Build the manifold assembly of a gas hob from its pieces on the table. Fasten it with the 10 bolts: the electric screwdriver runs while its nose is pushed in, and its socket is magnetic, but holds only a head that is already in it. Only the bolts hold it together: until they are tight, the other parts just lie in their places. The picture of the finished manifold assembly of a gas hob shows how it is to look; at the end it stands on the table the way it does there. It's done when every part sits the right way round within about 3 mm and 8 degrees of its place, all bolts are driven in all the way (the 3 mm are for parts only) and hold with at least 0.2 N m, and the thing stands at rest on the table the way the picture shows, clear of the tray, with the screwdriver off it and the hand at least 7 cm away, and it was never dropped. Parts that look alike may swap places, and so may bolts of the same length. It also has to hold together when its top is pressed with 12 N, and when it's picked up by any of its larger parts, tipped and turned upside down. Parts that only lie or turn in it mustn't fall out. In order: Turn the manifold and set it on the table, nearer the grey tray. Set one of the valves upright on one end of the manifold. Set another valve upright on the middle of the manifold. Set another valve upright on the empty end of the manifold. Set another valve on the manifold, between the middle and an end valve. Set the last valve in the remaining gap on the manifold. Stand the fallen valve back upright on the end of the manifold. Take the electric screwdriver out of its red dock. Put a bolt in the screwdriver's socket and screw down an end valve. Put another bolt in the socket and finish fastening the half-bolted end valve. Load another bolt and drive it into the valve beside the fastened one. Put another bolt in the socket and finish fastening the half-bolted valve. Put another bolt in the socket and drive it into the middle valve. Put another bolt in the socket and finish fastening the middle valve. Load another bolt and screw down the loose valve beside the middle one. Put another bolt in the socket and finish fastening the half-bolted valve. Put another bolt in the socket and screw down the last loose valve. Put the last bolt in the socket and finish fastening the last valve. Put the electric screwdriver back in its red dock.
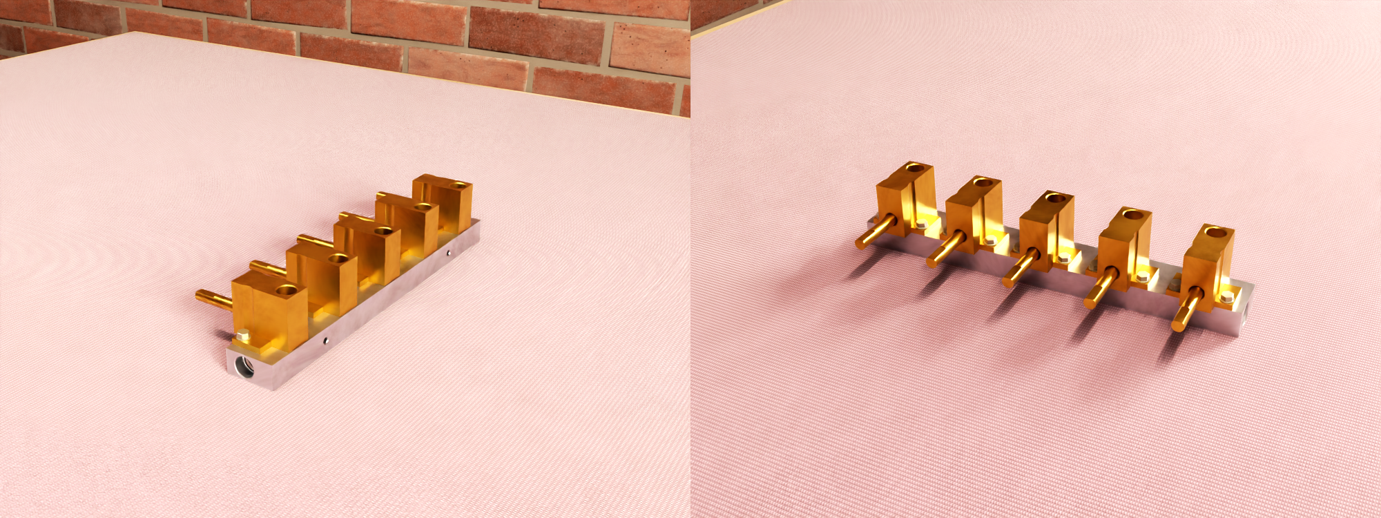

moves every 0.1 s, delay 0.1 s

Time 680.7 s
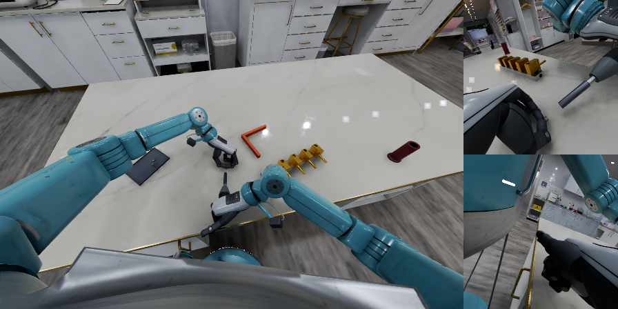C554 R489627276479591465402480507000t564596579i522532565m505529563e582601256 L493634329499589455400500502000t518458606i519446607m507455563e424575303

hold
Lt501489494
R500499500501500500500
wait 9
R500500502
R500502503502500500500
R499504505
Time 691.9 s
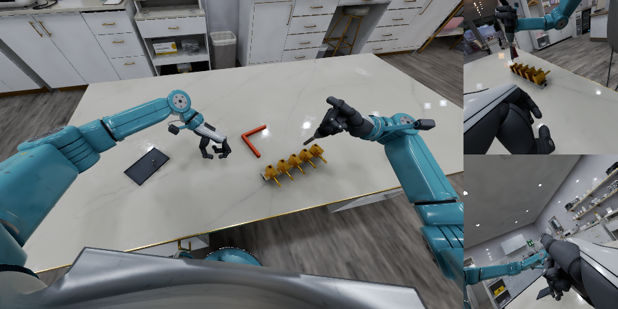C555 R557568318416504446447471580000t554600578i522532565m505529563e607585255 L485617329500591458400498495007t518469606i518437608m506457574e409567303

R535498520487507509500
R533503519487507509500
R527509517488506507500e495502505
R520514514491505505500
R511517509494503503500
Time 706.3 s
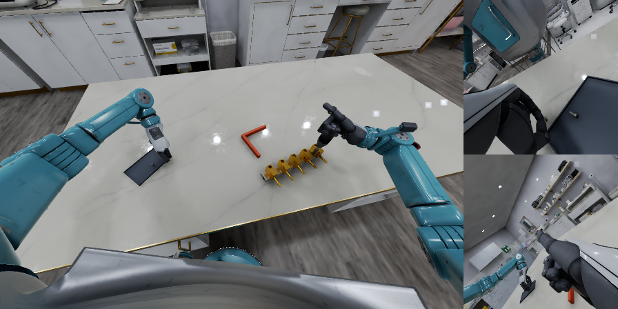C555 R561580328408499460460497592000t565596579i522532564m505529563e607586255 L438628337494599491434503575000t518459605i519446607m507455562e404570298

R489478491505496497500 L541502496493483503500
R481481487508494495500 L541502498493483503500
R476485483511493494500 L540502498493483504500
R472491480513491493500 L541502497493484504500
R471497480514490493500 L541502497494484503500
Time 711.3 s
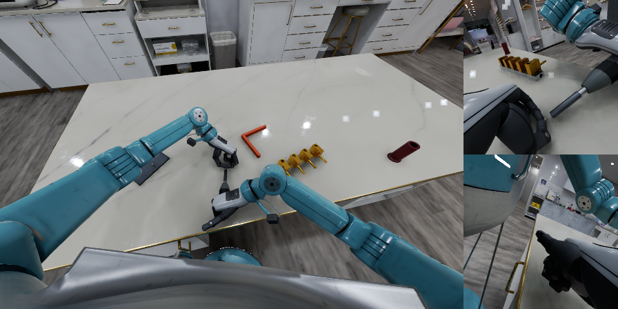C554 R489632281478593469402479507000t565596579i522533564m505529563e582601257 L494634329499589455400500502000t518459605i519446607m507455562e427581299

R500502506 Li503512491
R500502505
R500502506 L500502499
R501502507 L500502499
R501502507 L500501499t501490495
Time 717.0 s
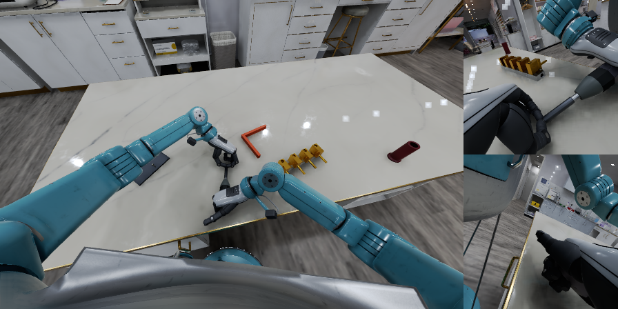C554 R489634285478593471402479507000t565596579i522533564m505529563e581601258 L494634330499589455400500502000t517459605i519446607m507455562e428581300

Li500499500
R501498501 Lt500502500i500498500
L499502497t500503500i499497500
R501498500 Lt500505502i499495500
Lt500510503i499492501m500501505
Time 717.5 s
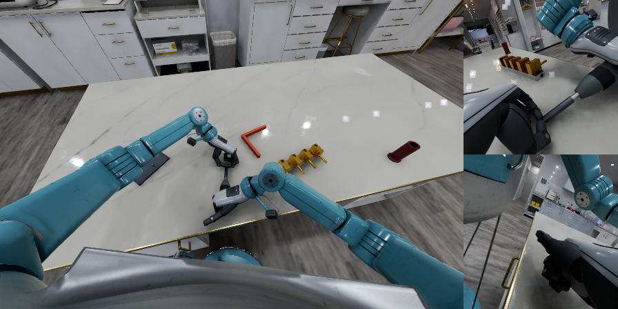C554 R489633284478593471402479507000t565596579i522533564m505529563e581601258 L494634330499589455400500502000t517460604i519444606m507455562e427581300

L500501499t501511504i499492502m500502507
R500497498 L499498499t501512504i499493502m500502508
R500494494 L498493499t500509502m500500506
R501490490500500500500 L494483499501499500500i500499500m500499505
R502486489500501500500 L491473500502498501500t500498499i500502500
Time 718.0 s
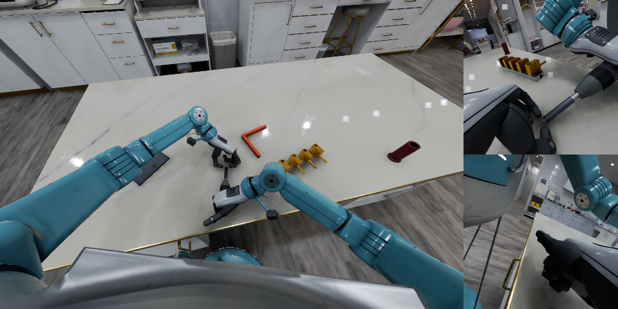C555 R490632282478593470402479507000t565596579i522533564m505529563e582601257 L493632329499589455400500502013t518474608i517434608m507457572e425581299

R507480494498502501500 L486470500502497501500t500496499i500503500
R513475500496504503500 L484470499502496501500t500495499
R521469509493507505500 L485476499502496501500
R527465516490509506500 L489484499501497501500
R532464521489510507500 L493493500
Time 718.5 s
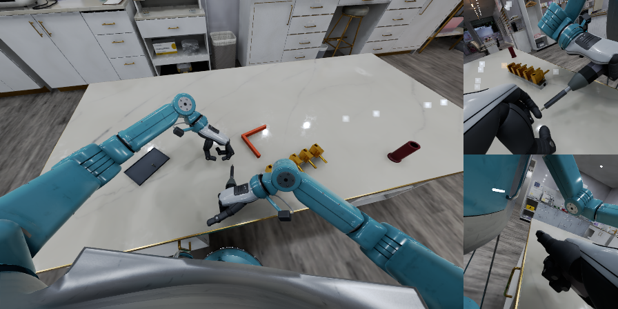C554 R496619282470589464405475517000t565596579i522533564m505529563e590597256 L486618329500591459400498496008t518469606i518437608m507456574e414578298

R535464523488511507500 L497498500
R536467523488511507500 L499500500500500500500
R536470523488511508500
R535472523487512508500
R534473522487512508500
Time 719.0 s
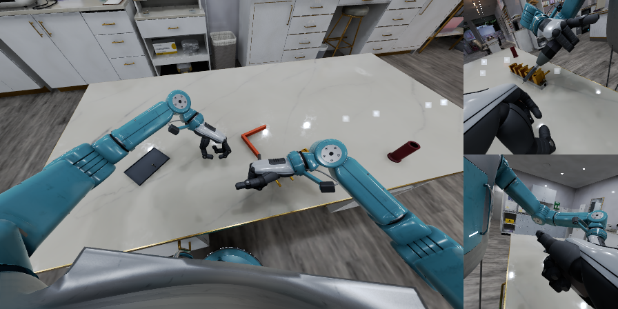C555 R514601293450573454415468542000t565596579i522533564m505529563e602591253 L485617329500591459400498495008t518469606i518437608m507456574e413577298

R534473521488511507500
R536474520488511507500
R538475520488512507500
R538477520488512508500
R537479521488512508500
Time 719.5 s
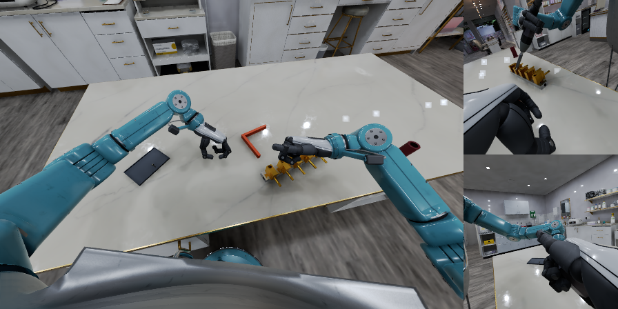C555 R532586304431553452431470566000t565596579i522533564m505529563e610586248 L485617329500591459400498495008t518469606i518437608m507456574e413577298

R536482523487511507500
R535485523487511507500
R534488523488511507500
R531495520490511506500
R527501516491509505500
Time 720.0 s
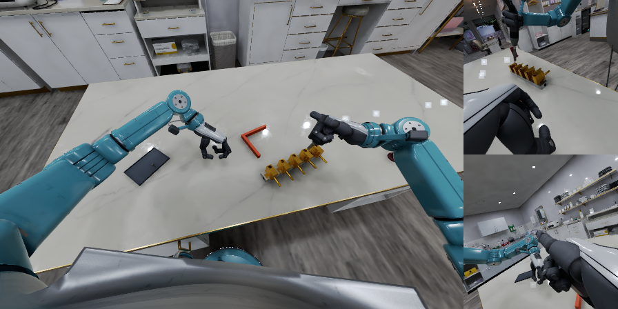C555 R550577316415531458451479584000t565596579i522533564m505529563e613583247 L485617329500591459400498495008t518469606i518437608m507456574e413577298

R520509511494506503500
R512514508497503502500
R505514505
R502510503
R500505502
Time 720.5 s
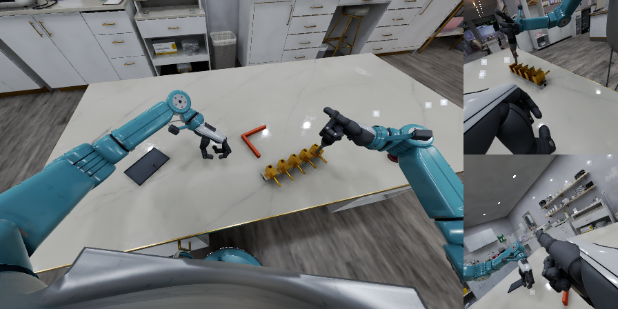C555 R558582321410523463459484590000t565596579i522533564m505529563e611585247 L485617329500591459400498495008t518469606i518437608m507456574e413577298

hold
R500499500500500498500
hold
hold
hold
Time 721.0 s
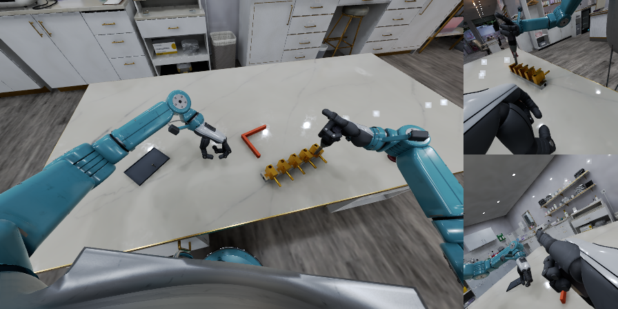C555 R558583322410524462458484590000t565596579i522533564m505529563e612584248 L485617329500591459400498495008t518469606i518437608m507456574e413577298

hold
hold
hold
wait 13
R500501500 L498500500501502500500t500501500i500499499
R501503501 L494500500501505499500
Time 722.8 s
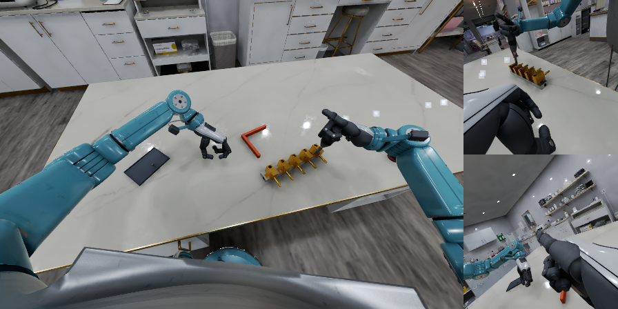C555 R558583322410524463458484590000t565596579i522533564m505529563e611584248 L485617329499591459400498496008t518469606i518436608m507456574e413577298

R502505503500500500500 L488501500502509498500
R503507504 L482501500503514497500e496494502
R503508504 L480502500503517496500
R503506503 L479502499503518496500
R501503501 L479503499503518496500
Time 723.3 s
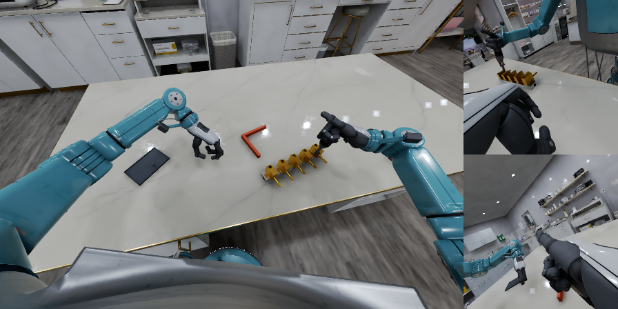C555 R559587323410523462459484590000t565596579i522533564m505529563e610585249 L476618329495593464402503521009t518470606i518436607m507456574e412575299

R500501499 L479504499503518497500
R499501498 L480505499503518497500
R499501498 L479504500503518497500
R499502498500500500500 L478503501504518496500
R499502498 L478503501504518496500
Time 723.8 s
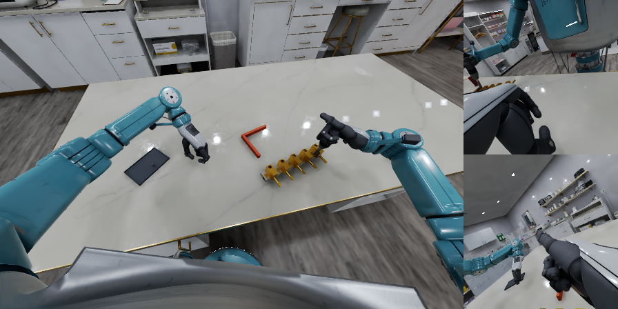C554 R559588323410523463458484590000t565596579i522533564m505530563e610586249 L464620330492596472415507552009t518470606i518436607m507456574e412574300

R499501500499500501500 L478504501503518497500
R502498504497500502500 L479505500503518497500e497493503
R505496509494500504500 L479505500503518497500
R508494513491500506500 L478504500503517497500e492489503
R510494515490500507500 L478504500503517497500e491487503
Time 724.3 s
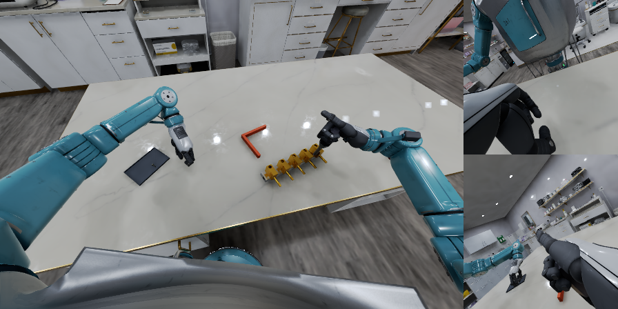C554 R561586325409516461459488590000t565596579i522533564m505529563e609585252 L453623330490598481436509577009t518470606i518436607m507456574e410570301

R511495516490500507500 L478503501504518496500e491487503
R510496514491500506500 L478503500504518496500e492488502
R508498511493500505500 L478504500503518497500e492488501
R505499507 L479505500503518497500e492489501
L479505499503518496500
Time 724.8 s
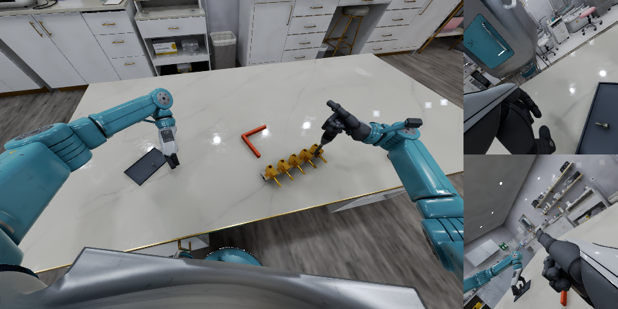C554 R565583332408503460460496592000t565596579i522533564m505529563e607583259 L441625331492599490465507594009t518470606i518436607m507456574e405564302

L479503499503518496500e490492497
L478503499503517497500e489488498
L478503501504517497500
L478504501504518496500
L480504500503516496500
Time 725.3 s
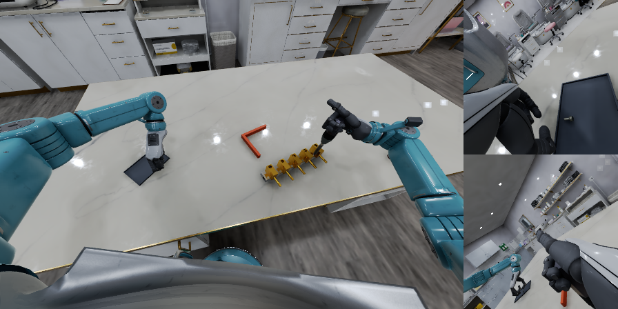C554 R565582332408503460460496592000t565596579i522533564m505529563e607583259 L429627331498600498498502600009t518470606i518436607m507456574e399560301

L485503500502512498500
L491501500501507499500
L496500500
L499500500500501500500
hold
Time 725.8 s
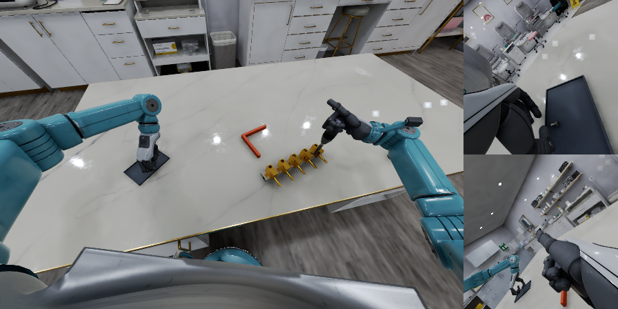C554 R565582332408503460460496592000t565596579i522533564m505529563e607583259 L425627331500600500510500600009t518470606i518436607m507456574e397559299

hold
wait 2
L501500500500499500500
R500500501 L503500500500497501500
R499499500500500500500 L507499501499494501500
R499498499501500499500 L512497501498490502500
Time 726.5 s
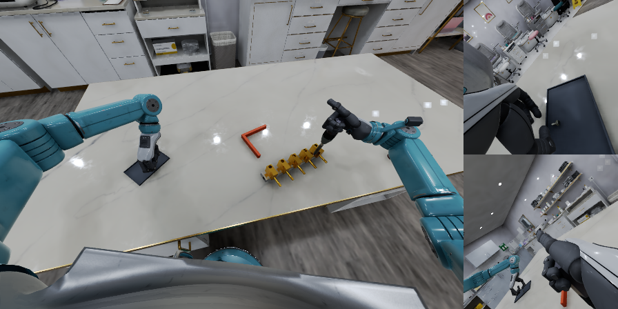C554 R565582332408503460460496592000t565596579i522533564m505529563e607583259 L426627331499600500506500600009t518470606i518436607m507456574e398559300

R498497496503500498500 L516496501497487503500
R495496492505500497500 L520496500497484504500
R492498487507500495500 L521496500497483504500e511500506
R490500483509500494500 L522496500497482503500
R490501483509500494500 L522496500497482503500
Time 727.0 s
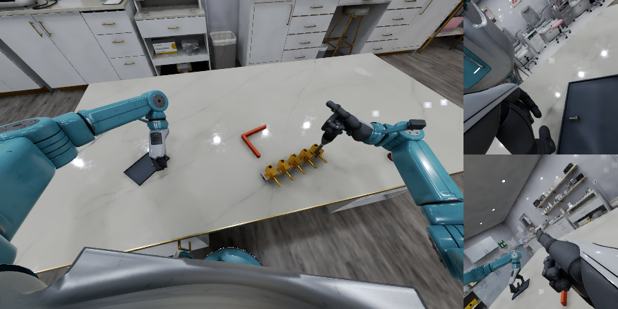C555 R562582327409513461460490591000t565596579i522533564m505530563e609584253 L436625331494600493477505597009t518470606i518436607m507456574e403560302

R491502485508500494500e508500485 L522497500496482504500
R493501490507500495500 L522496501496482504500
R495501493505500497500 L523496501497482503500
L522496501497482503500
R499500499 L522496501497482504500
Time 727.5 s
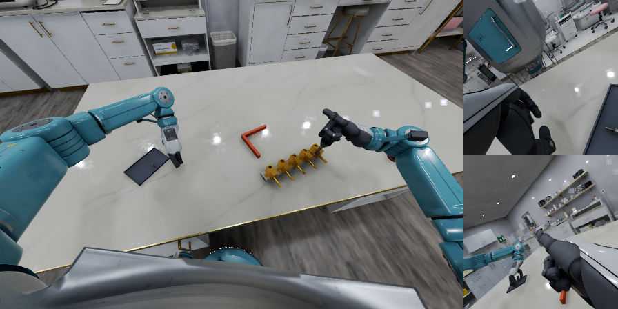C554 R558584322410522463459484590000t565596579i522533564m505530563e611584248 L448623331491598484446508584009t518470606i518436607m507456574e407562304

L521496501497482504500
L521496501497482503500
L521497501496482503500e502499502
L521497501496483503500
L521496501497483504500
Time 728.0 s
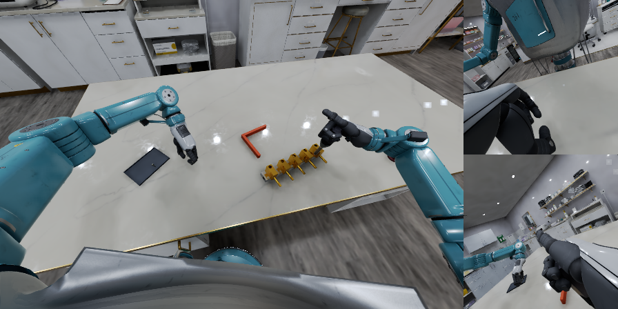C555 R558583322410522463459484590000t565596579i522533564m505530563e611584248 L460621331490596475422508562009t518470606i518436607m507456574e409562305

L521495500497482504500
L521495500497482503500
L521497500497482503500
L521497500497482503500
L520497500497482503500
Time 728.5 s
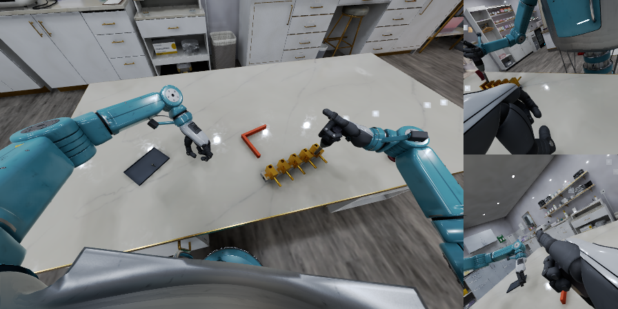C555 R558583322410522463459484590000t565596579i522533564m505530563e611584248 L471619330493594467406505533009t518470606i518436607m507456574e409563304

L520497499497482503500
L520497498496482504500
L519497498496483503500
L518496499497485503500e498496500
L514497500498488502500
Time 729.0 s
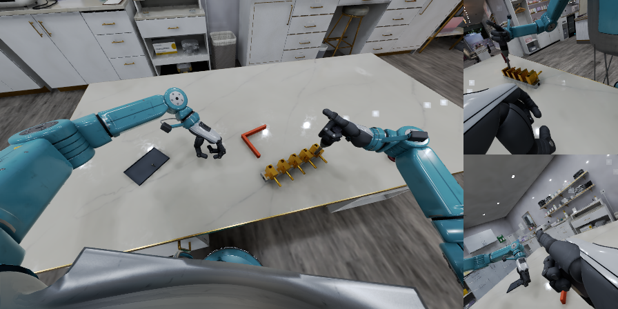C555 R558583322410522463459484590000t565596579i522533564m505530563e611584248 L482617329498591460400499502009t518470606i518436607m507456574e408563304

L509497501499492501500
L505499500500496501500
hold
L500500500500500500500
hold
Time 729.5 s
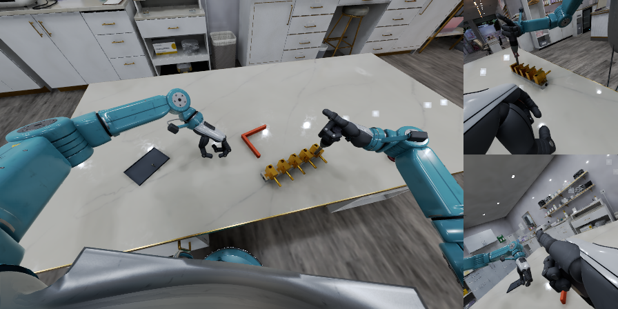C555 R558583322410522463459484590000t565596579i522533564m505530563e611585248 L484616330500591459400497494009t518470606i518436607m507456574e408562304

hold
hold
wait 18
R500500500 L497500499500502499500
R501502501501499499500 L493501499501506498500
R502506502 L488502500502510498500
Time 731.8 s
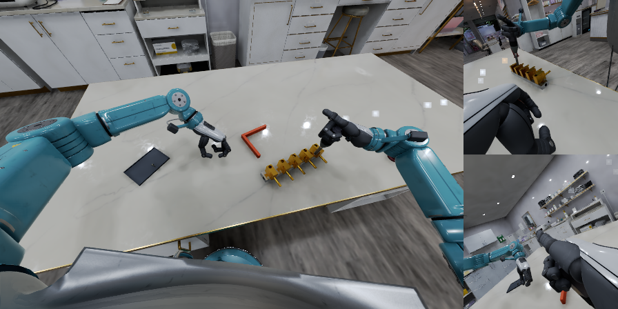C555 R558584322410522463459484590000t565596579i522533564m505530563e611585248 L484616329500591459400498497009t518470606i518436607m507456574e407563304

R503508503 L483502500503514497500
R503507503 L481503499503517496500
R501504501 L479505499503518496500
R500503500 L479505500503518497500
R500501498 L479503501504518497500
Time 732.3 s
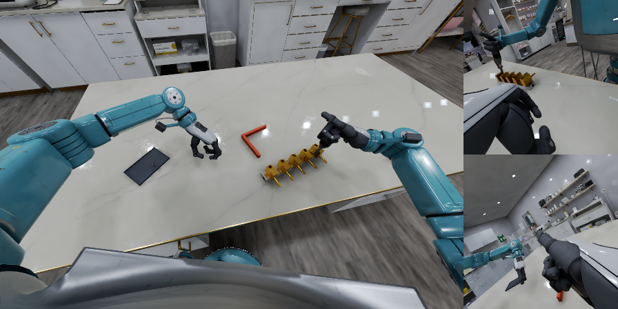C555 R559587323410522462458484589000t565596579i522533564m505530563e610585249 L474618330495593465403504524009t518470606i518436607m507456574e408564304

R500501498 L479503501504518497500
R499501498500500499500 L478505501503518497500
L478505501503518497500e503496503
R499500499 L478504501503518496500
R500498501499500501500 L478503500504518496500
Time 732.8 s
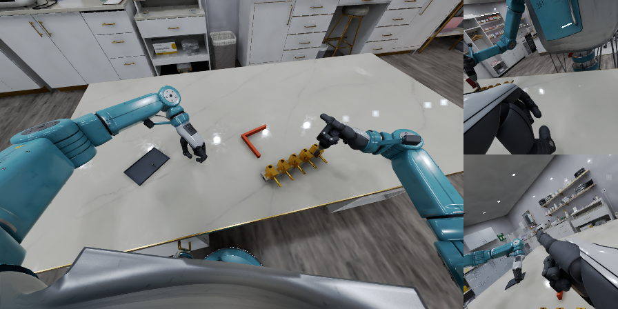C555 R559588322410523462458484589000t565596579i522533564m505530563e610585248 L462621331491596473417508555009t518470606i518436607m507456574e409563304

R502497504496500502500 L478504499504518497500
R506495508494500504500 L478504500503518497500
R508493512492500505500 L479504500503518497500
R509493514491500506500 L480505499503518497500
R510493514491500506500 L479504499504518497500
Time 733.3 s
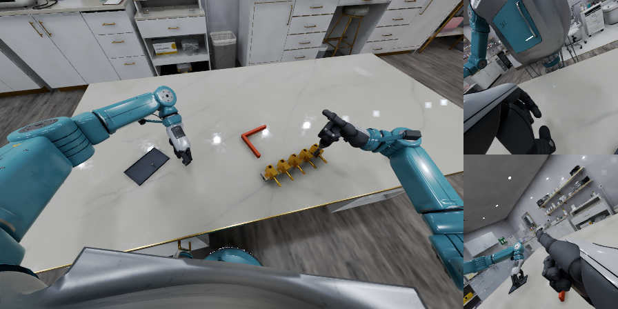C555 R562585326409513460459490591000t565596579i522533564m505530563e608585254 L451623331490598482439509579009t518470606i518436607m507456574e408562304

R509495512493501504500 L478504499504518496500
R507496510495501503500 L477504500503518496500
R503498506497500501500 L477504500503518497500
R501499503499500500500 L478504500503518497500
L478505500503518496500e491494498
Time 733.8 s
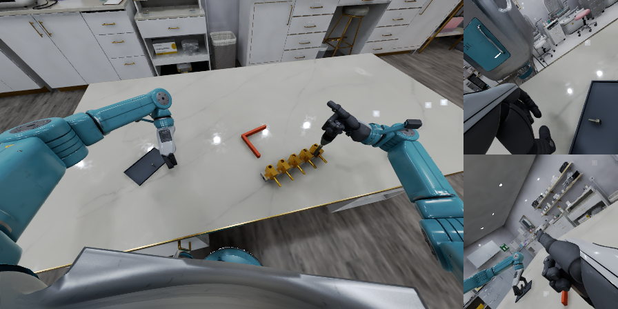C555 R565583331409502460460496591000t565596579i522533564m505530563e607583259 L439625331493599491469506595009t518470606i518436607m507456574e404562303

L478505500504518496500
L478504499504518497500
L479503499503517497500
L482503499503515497500
L487503499502512497500
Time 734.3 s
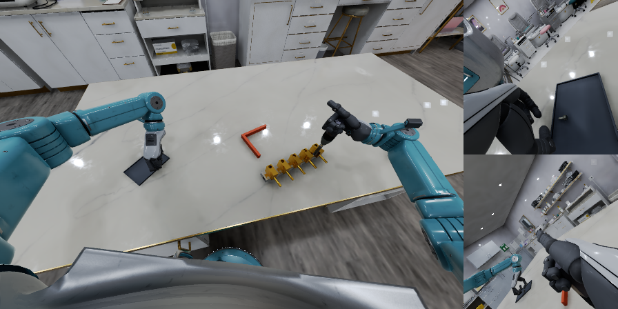C554 R565583331408502460460496591000t565596579i522533564m505530563e607583258 L428627331498600498501502600009t518470606i518436607m507456574e399559300

L492502499501507499500
hold
L499500500
hold
hold
hold
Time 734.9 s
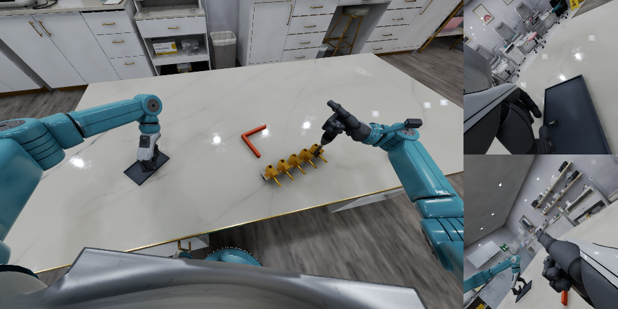C555 R565583331408502460460496591000t565596579i522533564m505530563e607583258 L425628331499600500510500600010t518471606i518435607m507456574e397559300

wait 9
Lt500502500i500499500
hold
hold
hold
hold
hold
hold
hold
R500500500 L499501500
R500501500 L497504500
R500503499 L495508501501499499500
R500504499 L495510502
R500504500 L496509501
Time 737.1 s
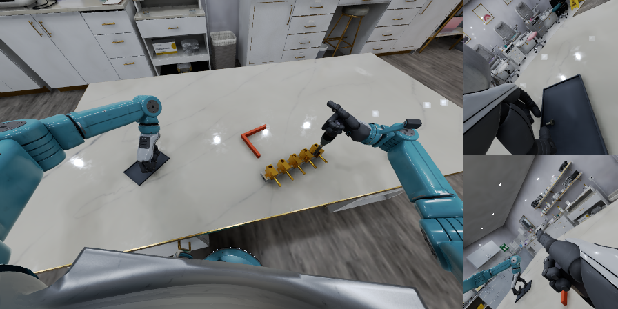C555 R565584331408502460460496591000t565596579i522533564m505530563e607584258 L423630332500600501509499600011t518472606i518435607m507456574e397560299

R500503500 L498507500
R500504500 L500506500
R500505500 L501504500
R500506500 L501502500
R499505499
